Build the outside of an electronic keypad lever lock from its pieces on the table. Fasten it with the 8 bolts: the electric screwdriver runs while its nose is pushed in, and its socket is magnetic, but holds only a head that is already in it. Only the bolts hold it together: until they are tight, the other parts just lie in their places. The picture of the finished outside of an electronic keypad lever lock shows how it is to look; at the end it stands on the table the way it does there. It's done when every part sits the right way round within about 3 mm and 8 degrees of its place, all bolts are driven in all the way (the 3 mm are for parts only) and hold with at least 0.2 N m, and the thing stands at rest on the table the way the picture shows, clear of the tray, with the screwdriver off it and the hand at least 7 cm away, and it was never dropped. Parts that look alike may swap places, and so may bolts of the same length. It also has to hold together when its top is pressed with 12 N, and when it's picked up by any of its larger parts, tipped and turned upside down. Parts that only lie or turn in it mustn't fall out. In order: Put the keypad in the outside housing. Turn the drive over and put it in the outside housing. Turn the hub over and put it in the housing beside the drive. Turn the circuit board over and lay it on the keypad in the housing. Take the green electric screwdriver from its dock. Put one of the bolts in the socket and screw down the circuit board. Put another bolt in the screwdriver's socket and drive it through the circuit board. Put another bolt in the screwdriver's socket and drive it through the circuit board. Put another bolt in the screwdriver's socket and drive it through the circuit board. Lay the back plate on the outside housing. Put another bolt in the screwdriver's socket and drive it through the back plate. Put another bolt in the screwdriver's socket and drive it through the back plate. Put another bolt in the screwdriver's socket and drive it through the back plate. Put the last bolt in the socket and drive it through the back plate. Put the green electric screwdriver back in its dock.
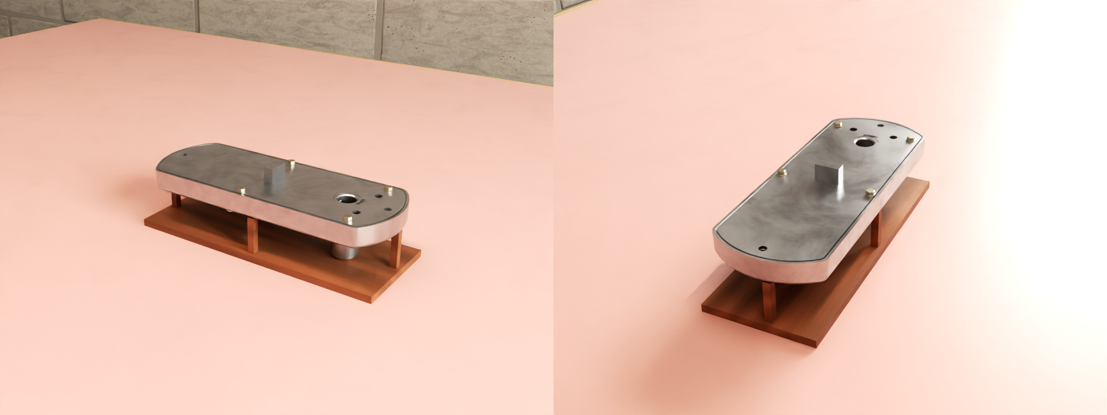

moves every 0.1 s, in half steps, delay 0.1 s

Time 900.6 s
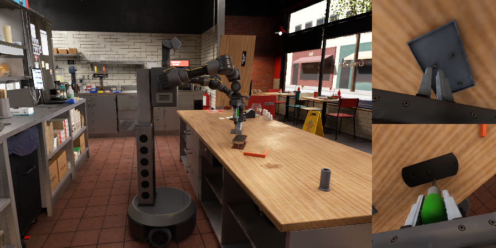C512 R589577701503600499460500408035e559487652 L616622805500600499432500573011e561518813

hold
hold
hold
hold
hold
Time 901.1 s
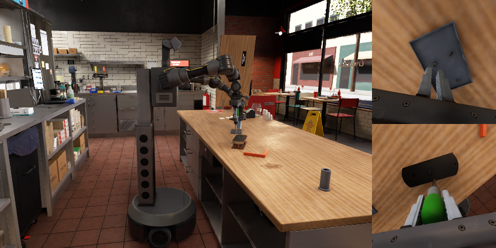C512 R590577701503600499460500408035e559487652 L616620805500600499432500573011e561516813

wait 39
L500506500
L500516500
L498526499500502500500
L496530500501502498500
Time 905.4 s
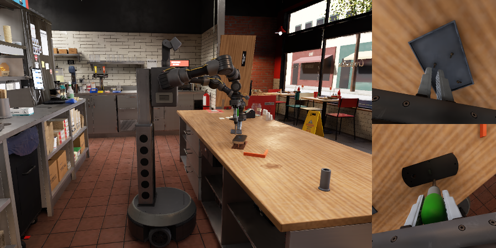C512 R590577701503600499460500408035e559487652 L616622805500600499432500573011e561517813

L497524501
L498516499
hold
hold
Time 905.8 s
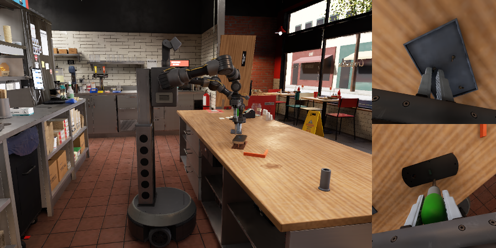C512 R590577701503600499460500408035e559487652 L616626805500600500432501574011e560521812

L499500502498500499489
hold
L499500502500500500500
hold
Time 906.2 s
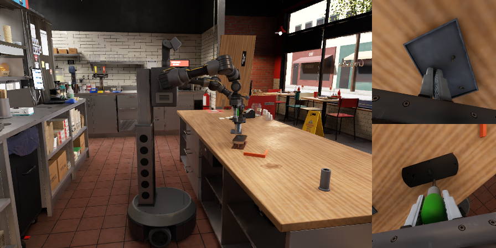C512 R590577701503600499460500408035e559487652 L616626805501600499432501574006e560521813

hold
hold
hold
hold
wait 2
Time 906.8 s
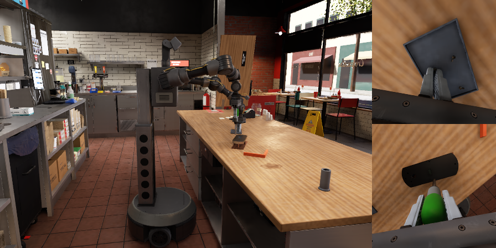C512 R590577701503600499460500408035e559487652 L616626805501600499432501574006e560521812

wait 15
L498498499500500500509
hold
L500498500500500500515
L500496500500500500503
L500490500500500500491
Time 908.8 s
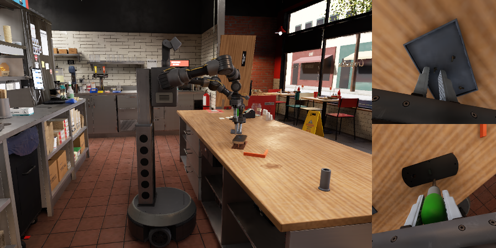C512 R590577701503600499460500408035e559487652 L616626805501600499432501574021e560521812

L502482501
L502476501
L502474501
L500476500
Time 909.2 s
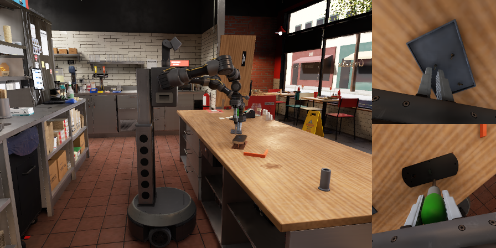C512 R590577701503600499460500408035e559487652 L616622805501600499432501574011e561519813

L499482502
L499488502
hold
hold
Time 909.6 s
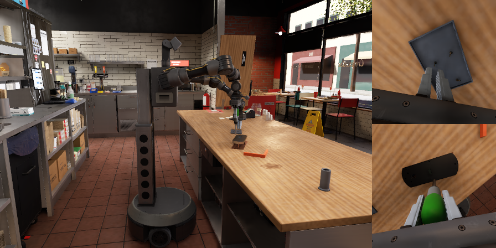C512 R590577701503600499460500408035e559487652 L616619805501600499432501574011e561515814

hold
hold
hold
L500500500500502500500
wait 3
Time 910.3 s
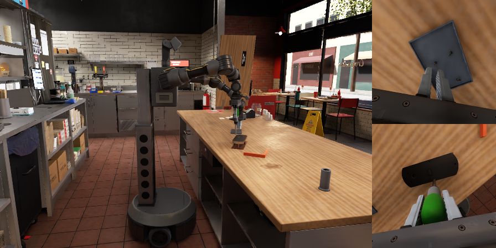C512 R590577701503600499460500408035e559487652 L616619805500600499433501574011e561515814

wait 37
L498504499
L497506501
hold
hold
L498500499
hold
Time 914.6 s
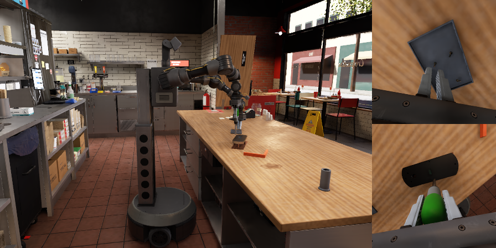C512 R590577701503600499460500408035e559487652 L616620805500600499433501574011e561516814

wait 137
L500500500500496500500
L500498500500476500500
L500498500500450500500
L500496500500422500500
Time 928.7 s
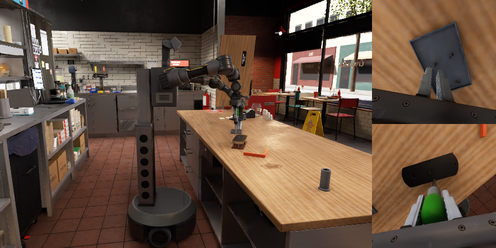C512 R590577701503600499460500408035e559487652 L616620805500600499426501567011e561516814

L500496500500404500500
L501494498500392500500e497530505
L500496500500386500500
L497496501499382502500
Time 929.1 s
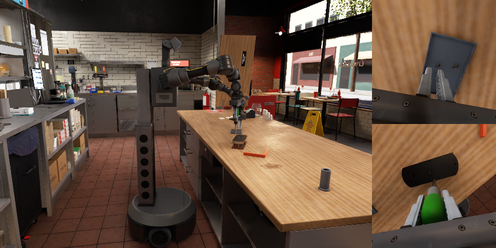C512 R590577701503600499460500408035e559487652 L616619804501600499400501507011e560520815

L500496500500382500500
L498496499500384500500
L498498499500382500500
L499496502500382500500
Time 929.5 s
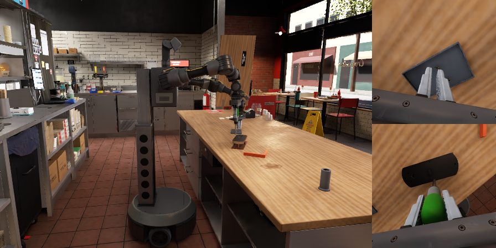C512 R590577701503600499460500408035e559487652 L616619805500600499427500432011e560525815

L500498500500382500500
L500498500500382500500
L498498499499382502500e500508488
L498498499499384502500e499500493
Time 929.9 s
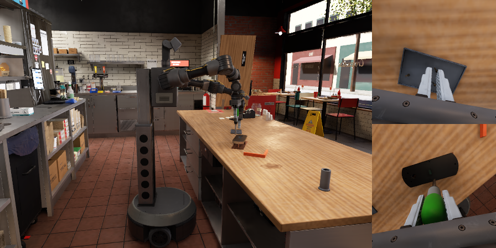C512 R590577701503600499460500408035e559487652 L616618805501600499499499400011e559528814

L500498500500384500500e500496496
L500500500500382500500e501500498
L500500500500382500500e501502498
L500500500500382500500e501502498
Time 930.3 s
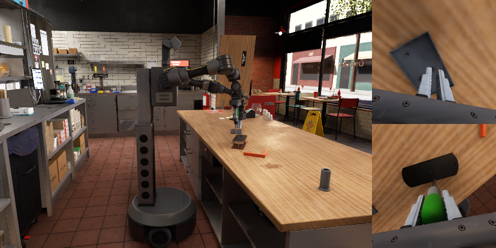C512 R590577701504600499460500408035e559486652 L616618805500600499572499430011e559528813

L500498500500380500500e501500498
L499500502500380500500e501502498
L499502502500380500500e502502496
L500502500500382500500e502502496
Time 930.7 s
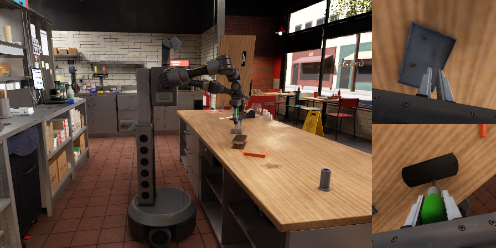C512 R590577701503600499460500408035e559486652 L616618805501600499600499505011e559528813

L498502499499382502500e500502496
L498502499499382502500e502502496
L500502500500382500500e501502498
L500502500500384500500e500504496
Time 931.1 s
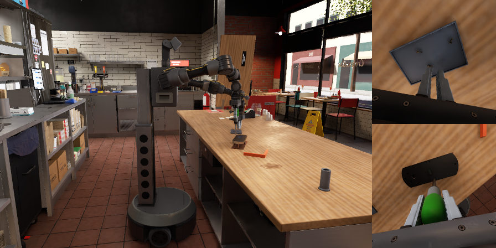C512 R590577701503600499460500408035e559487652 L616619805500600499565500576011e559529812

L500502500500382500500e499504493
L498504499500382500500e500504491
L498504499500386500500e500504491
L498504499500396500500e499504493
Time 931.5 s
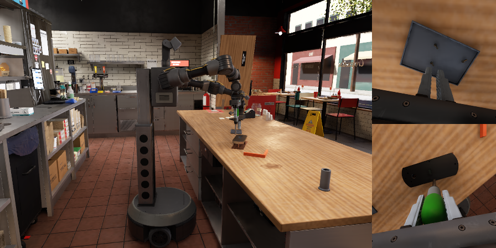C512 R590576701503600499460500408035e559487652 L616620805500600500490500600011e559530811

L500502500500414500500e500504496
L500500500500436500500
L500500500500456500500
L499500502500478500500
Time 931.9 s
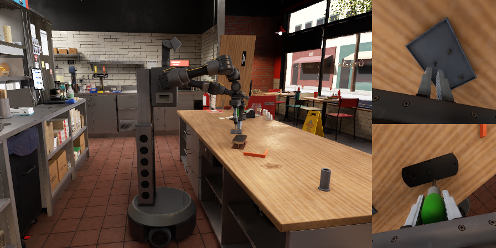C512 R590577701503600499460500408035e559487652 L616620805500600500440500580011e559530809

hold
L500498500
hold
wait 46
L500506500
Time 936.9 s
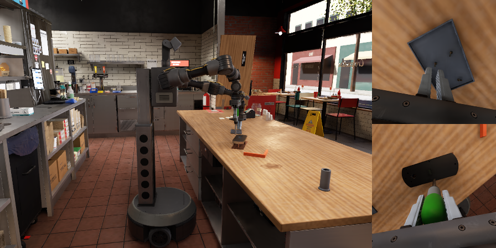C512 R590577701503600499460500408035e559487652 L616620805500600500435500576011e559531809

L499514502
L497526501
L497528501
L498524499
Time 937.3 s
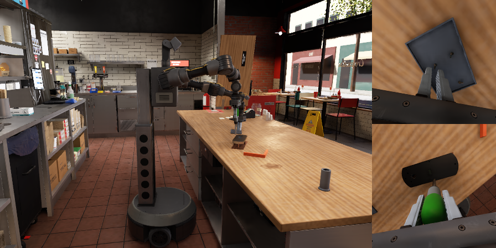C512 R590577701503600499460500408035e559487652 L616624805500600500435500576011e559533806

L500512500
L500506500
hold
hold
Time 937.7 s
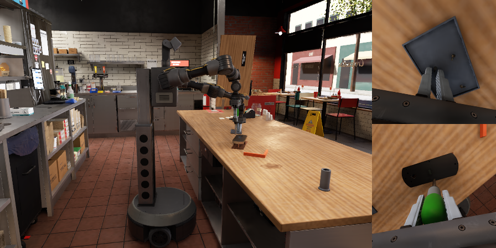C512 R590577701503600499460500408035e559487652 L616626805500600500435500576011e558536803

L500500500500500500489
hold
hold
hold
hold
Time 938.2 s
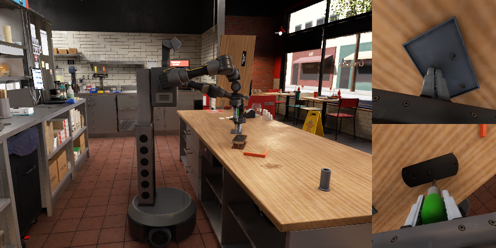C512 R590577701503600499460500408035e559487652 L616626805500600500435500576002e558536802

hold
hold
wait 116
R500496500 L500498500
R500492500 L500490500
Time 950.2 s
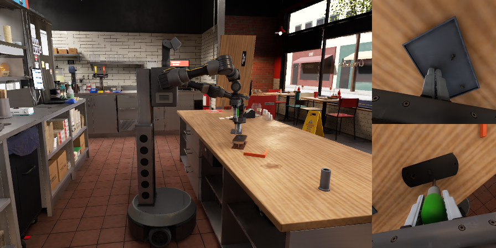C512 R590577701503600499460500408035e559487652 L616626805500600500435500576001e558536802

R499488502 L498482499498506499500e503490511
R499482506e496482507 L495474497496516500500e504484534
R499480511e495474513 L490474492493530501500
R499480518e496472520 L491476491489546499500
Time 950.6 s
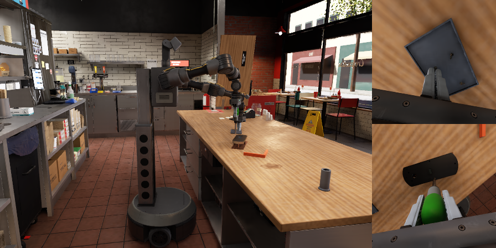C512 R590574701503600499460500408035e559485652 L616623804500600498441502580001e559534805

R497484521 L490480485484558496500
R499484527 L488484480479576493500
R499486531 L485488473476592489500
R499486536 L481490472476602482500
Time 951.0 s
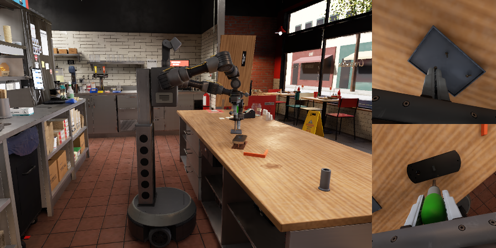C512 R590571706503600499460500408035e558481656 L614619801501599487482513597001e557531820

R498488538 L481492472476602478500
R499486538 L480492473474602472500
R499486538 L480492471473602469500
R500486537 L480490471474600465500
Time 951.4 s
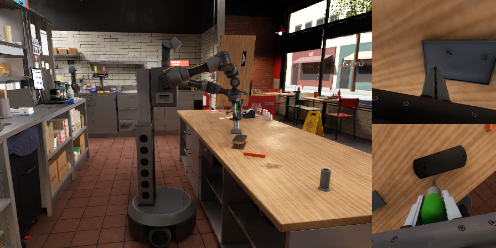C512 R589569713503600499460500408035e559480662 L611617795502595470551525582001e555530831

R499486536 L480490471476598461500
R498486538 L480488473477596455500
R499486538e496488537 L480488473475594450500
R499486538 L482488474474592447500
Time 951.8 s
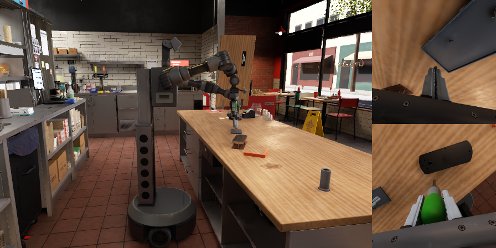C512 R589567721503600499460500408035e559479669 L607615789502589454596512527001e551530840

R499484536 L480488473474590443500
R499486536e493486537 L481488472475586438500
R500488537e490480543 L481488472475584434500
R501488539 L483488472476580432500
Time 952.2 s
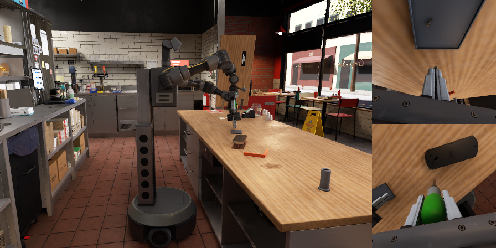C512 R589565728503600498460500408035e558477676 L603613784502578438591473468001e548530847

R500486541 L483486472476578427500
R499486538 L481488472475574425500
R500486537 L480488473475570420500
R500486537 L480486473476566419500
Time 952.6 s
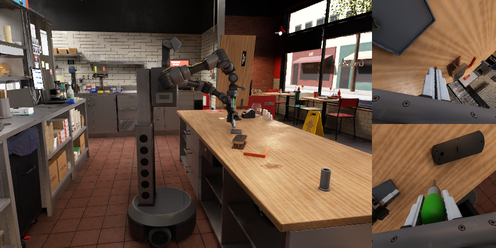C512 R590562736503600499460500408035e557475685 L600611778502566425539430440001e545531851

R498488538 L483486477476562414500
R498488538 L482486474476560411500
R497488535 L480486473476556411500
R498492533 L480484473476552407500
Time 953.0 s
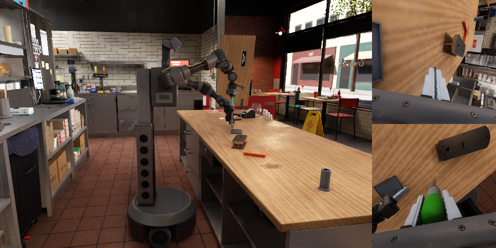C512 R589560743503600498460500408035e555475692 L596608773502552414468419450001e543533854

R497502530 L482484474475546404500
R498512524 L484486475475542404500
R500520516 L482490474477538405500
R500520509 L486488467479530413500
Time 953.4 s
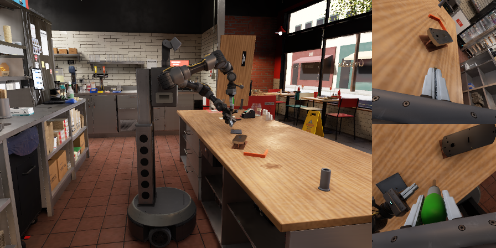C512 R589561749503600498460500408035e554476698 L593605768503536407413455480001e541537854

R501514503 L486490458483522427500
R501506498 L491492450487514449500
R499504497 L492496443491508470500
L498498442496504486500
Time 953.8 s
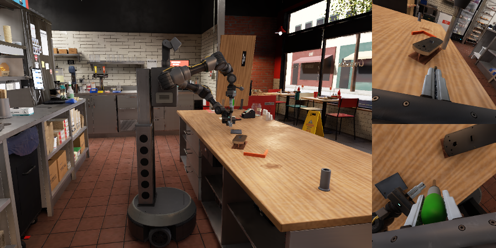C512 R589564750504600499460500408035e554479700 L591604760502524403400497497001e541542851

L500498445
L501500457
L500500475
L501498487
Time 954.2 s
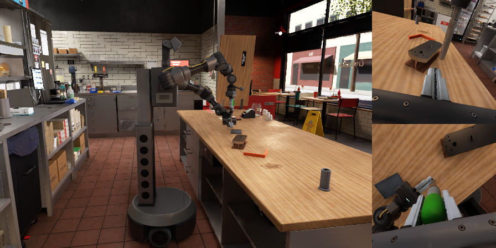C512 R589565749503600499460500408035e555479700 L591604750502523403400500498001e544544846

L498498495
L499500497
hold
hold
